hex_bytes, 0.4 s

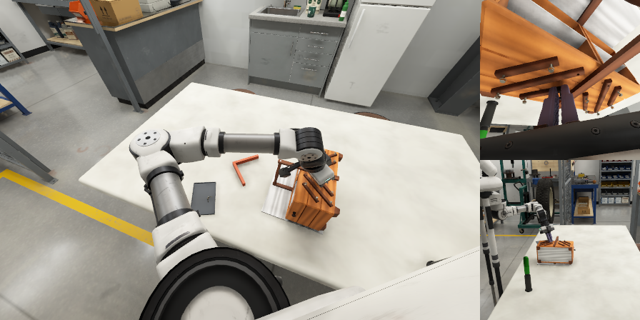R 260 495 350, 45 87 19, -39 0 92, 6. Base. Head -16 49. Camera 668, 0 76 65, 100 0 0

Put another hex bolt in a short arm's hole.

83181383D800800800F7F800800800800800
